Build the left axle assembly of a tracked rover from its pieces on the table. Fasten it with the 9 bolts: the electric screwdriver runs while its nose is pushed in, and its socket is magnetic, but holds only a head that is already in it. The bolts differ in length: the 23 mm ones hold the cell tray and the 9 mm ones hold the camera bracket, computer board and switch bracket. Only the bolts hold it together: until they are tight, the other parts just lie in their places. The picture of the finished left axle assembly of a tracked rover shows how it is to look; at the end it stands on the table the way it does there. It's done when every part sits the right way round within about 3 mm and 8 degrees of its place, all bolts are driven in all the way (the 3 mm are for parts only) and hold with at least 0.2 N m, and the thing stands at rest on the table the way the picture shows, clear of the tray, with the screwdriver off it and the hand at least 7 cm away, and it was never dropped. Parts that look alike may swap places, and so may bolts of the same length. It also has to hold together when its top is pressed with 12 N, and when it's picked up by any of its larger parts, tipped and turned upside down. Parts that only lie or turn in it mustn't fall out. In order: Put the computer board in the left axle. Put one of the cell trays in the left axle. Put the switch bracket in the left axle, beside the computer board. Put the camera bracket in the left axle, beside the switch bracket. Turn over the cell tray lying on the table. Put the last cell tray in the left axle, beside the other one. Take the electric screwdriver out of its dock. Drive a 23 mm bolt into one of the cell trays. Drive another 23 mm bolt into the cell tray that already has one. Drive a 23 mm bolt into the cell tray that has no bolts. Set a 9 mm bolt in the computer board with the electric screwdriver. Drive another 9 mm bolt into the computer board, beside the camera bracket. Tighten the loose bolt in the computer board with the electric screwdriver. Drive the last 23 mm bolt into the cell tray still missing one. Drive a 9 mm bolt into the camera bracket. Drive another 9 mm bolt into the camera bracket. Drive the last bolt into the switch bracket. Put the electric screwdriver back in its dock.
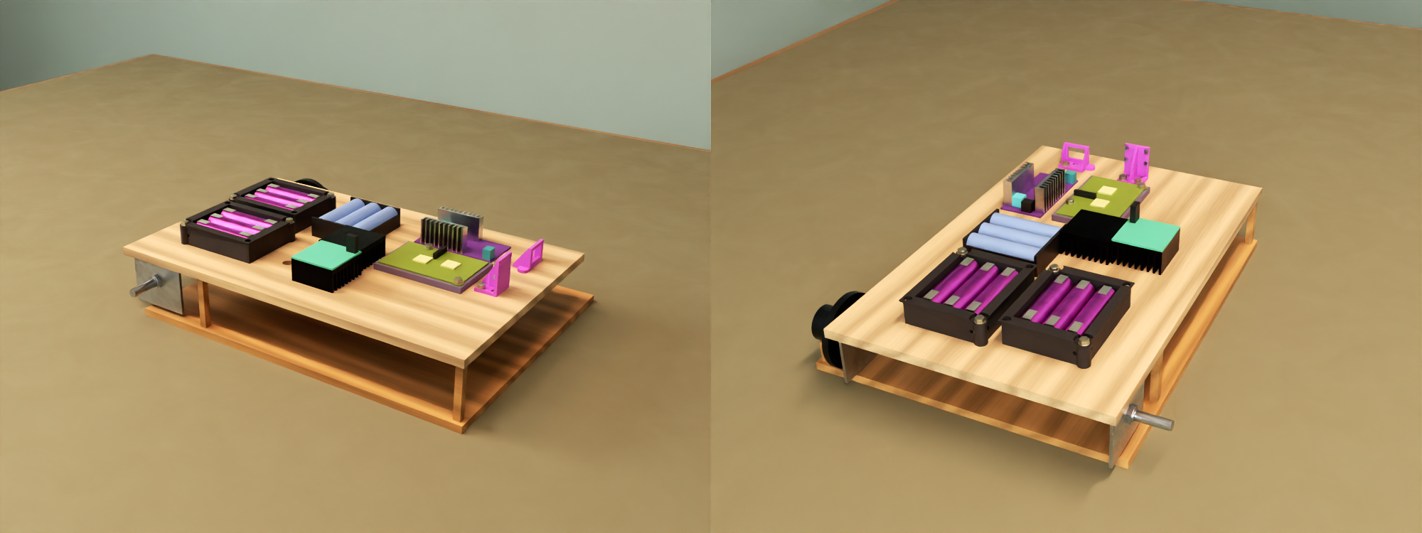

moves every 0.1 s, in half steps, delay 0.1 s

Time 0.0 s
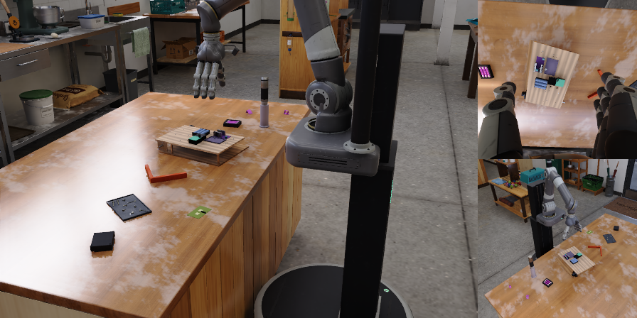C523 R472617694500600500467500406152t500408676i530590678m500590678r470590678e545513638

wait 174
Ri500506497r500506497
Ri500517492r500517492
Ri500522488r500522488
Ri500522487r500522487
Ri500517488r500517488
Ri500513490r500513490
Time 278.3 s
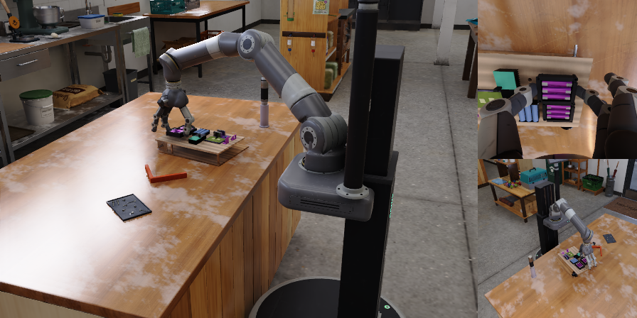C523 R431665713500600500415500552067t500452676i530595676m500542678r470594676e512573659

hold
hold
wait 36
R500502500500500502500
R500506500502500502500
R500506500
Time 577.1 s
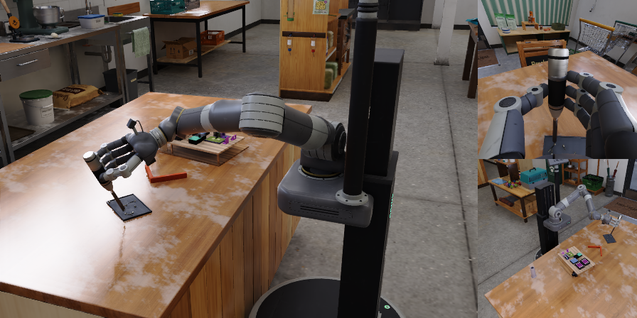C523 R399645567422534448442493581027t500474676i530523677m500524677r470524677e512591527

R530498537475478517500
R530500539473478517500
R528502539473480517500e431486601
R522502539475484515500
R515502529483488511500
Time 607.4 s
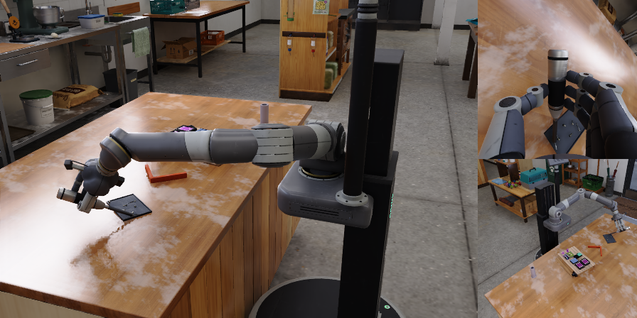C523 R382665565444573539502454589026t500474675i530523677m500523677r470524677e517606516

R510498500
R510496500500498500500
R514496497500492500500
R518498495500490500500
R520498497502492500500
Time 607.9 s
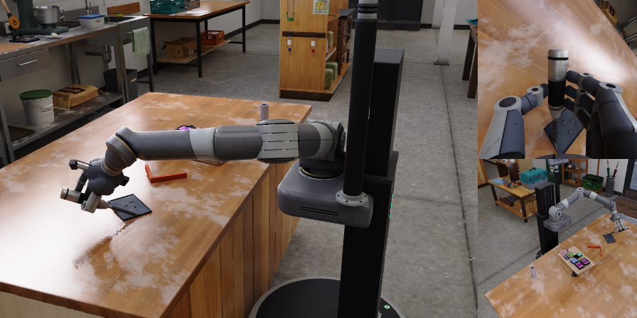C523 R385665565442573537499454589026t500474676i530523677m500523677r470524677e520604516

R516500501
R514500507500498500500
R515498511
R514496509
R508498506500502498500
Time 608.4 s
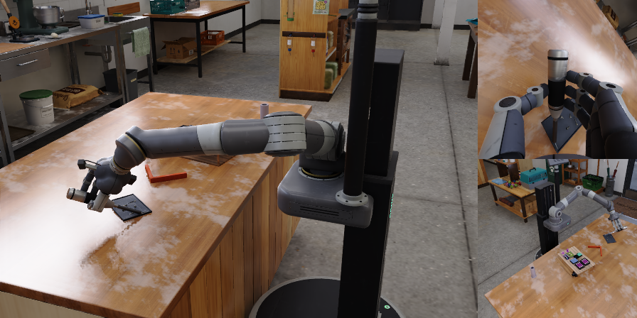C523 R389665566441573535496453588026t500474676i530523677m500523677r470524677e524599516

R502502504502502496500
R496510502504500490500
R492518496505500484500
R492520496505500484500
R498510500504500490500
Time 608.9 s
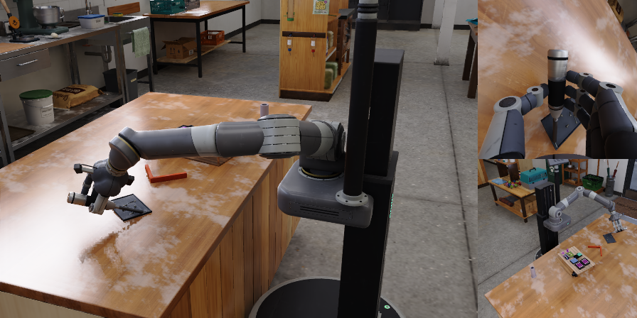C523 R388668566448576538492451587026t500474676i530523677m500523677r470524677e521601516

R506502504498498496500
R506498506488496495500
R504498506478492491500
R504498508476490491500
R504496508476490491500
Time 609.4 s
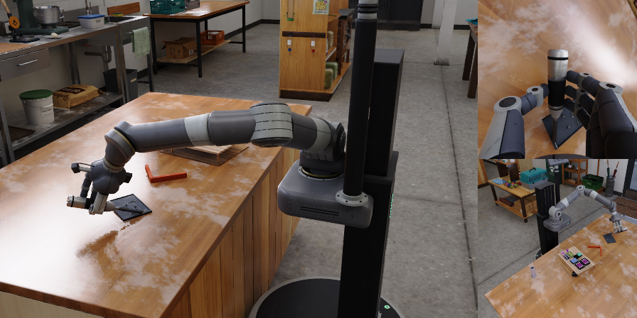C523 R388669567452583528484461591026t500474676i530523677m500523677r470524677e516595522

R502496506475490489500
R502498508473490489500
R504498508474490491500
R504498506474490491500
R502498506476488491500
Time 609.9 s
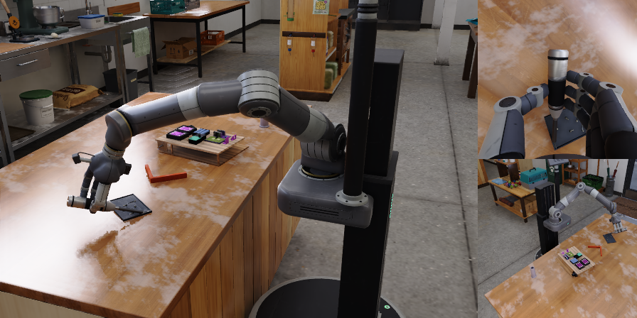C523 R388669568457590504473484595026t500474676i530523677m500523677r470524677e510580537

R502498506476488491500
R504498508475490489500
R502498508473490489500r500487496
R502500506474490491500
R502498506476490491500
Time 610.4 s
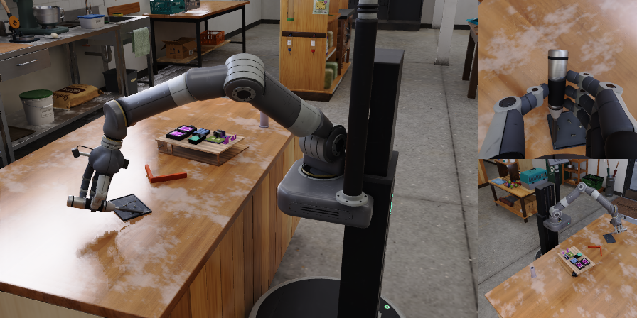C523 R387669568466592479464508593026t500474676i530523677m500523677r470524677e501574552

R502498506476488491500m500487496
R500500508476488491500
R502500508474490491500
R502502506473490489500
R502502506475488489500
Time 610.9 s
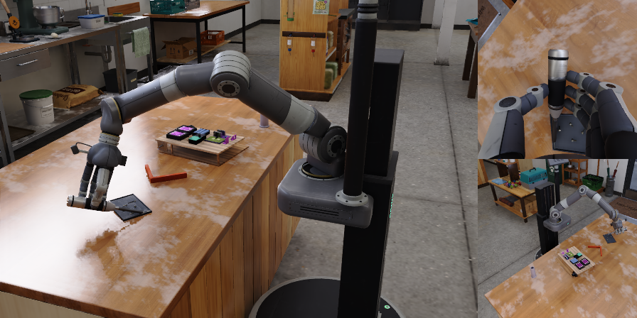C523 R387669569477587456457531584026t500474676i530523677m500523677r470524677e492575566

R502502506476488491500
R502502506474490491500
R502502506478492493500
hold
R504498500500500500500
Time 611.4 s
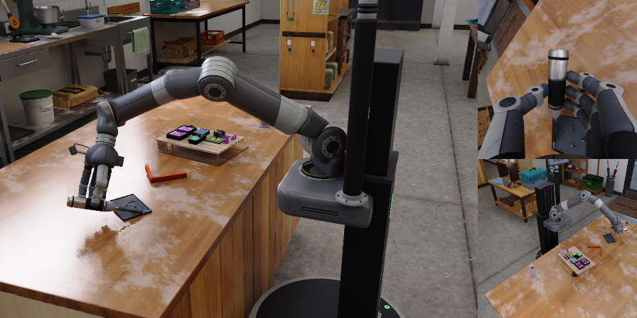C523 R387670569488577438453551572026t500474676i530523677m500523677r470524677e483581579

R502498496512504503500e514490467
R500496494524510509500
R504494492531512513500
R506494494533514512500
R504494496533514512500
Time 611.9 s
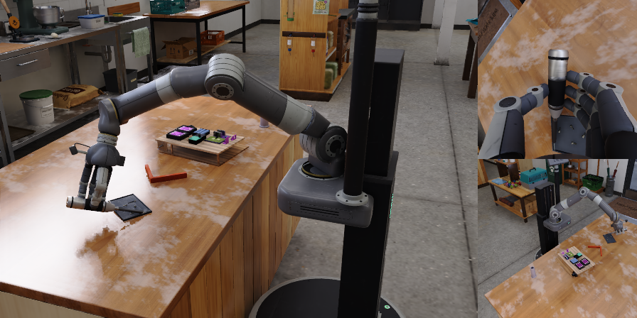C523 R387670569478586454456534583026t500474675i530524677m500524677r470524677e488578570

R504496494533514512500
R504494494535516514500
R506494494533514512500
R510496496529512511500
R510498500525510511500
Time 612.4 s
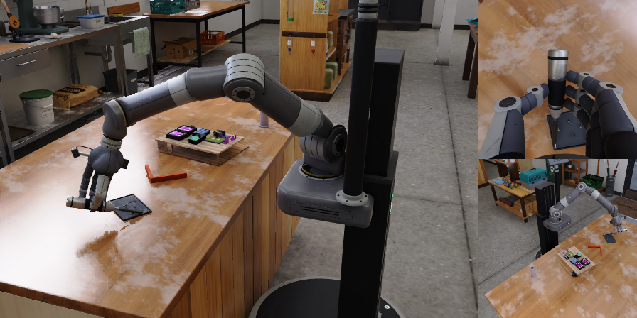C523 R387669568464592484465503594026t500474675i530523677m500524677r470524677e501574552

R510500498524510509500
R508500496524512509500
R506502496524512509500
R506500496524510509500r500486495
R506500498524510509500
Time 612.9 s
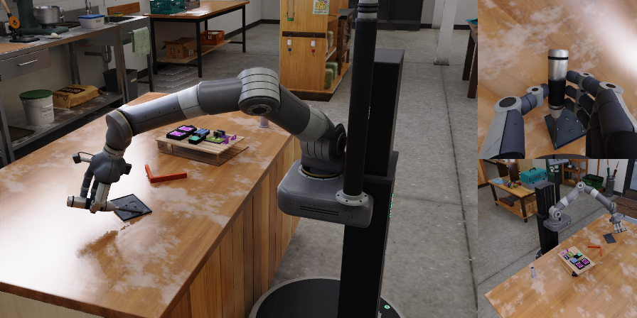C523 R388669567456589508475479595026t500474675i530523677m500524677r470524677e510579537

R506500498524512509500e529560437
R506502496524512509500
R506502494524512509500
R506500498524510509500
R506500498518508507500
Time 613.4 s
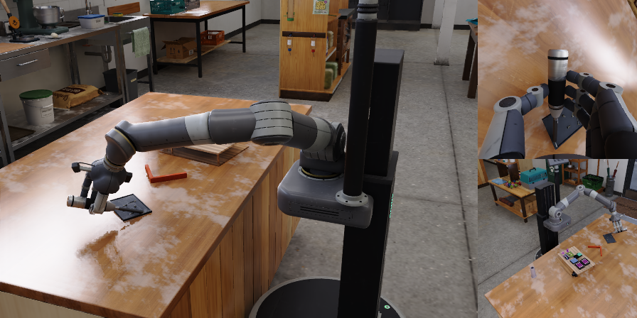C523 R388669567451581532487457589026t500474675i530523677m500524677r470524677e516594522

R506500500510506504500
R502498502
R498498500
R496496498
R492490496
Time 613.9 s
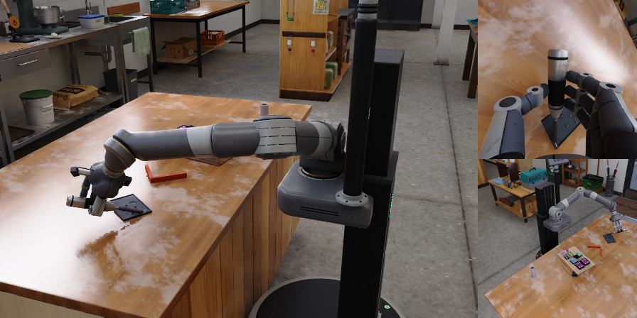C523 R388669566450577539491451586026t500474676i530523677m500524677r470524677e518602517

R490482494
R494478494500500502500
R502474492498500504500
R513474483496500510500
R521476479495500514500
